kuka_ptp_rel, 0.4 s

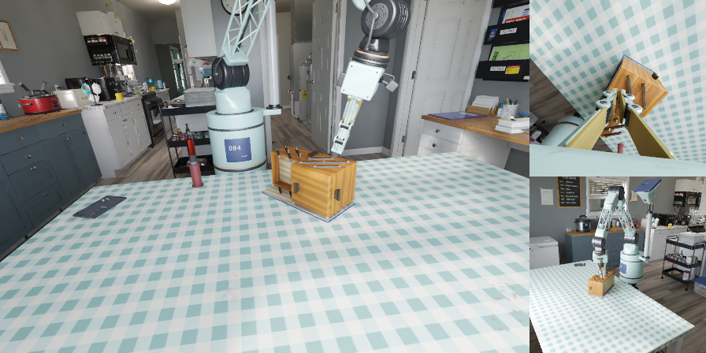R joints -31 40 107 -4 50 158, 597 325 199, -22 -20 -96, 83 -56 -7, 6. Torso joints 155. Base. Camera 1326 29 430, -92 7 -39, 10 99 -6

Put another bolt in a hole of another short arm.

PTP_REL {A1 -0.35, A2 0.63, A3 0.10, A4 -0.68, A5 -0.68, A6 0.79}
GRIP(0.0)
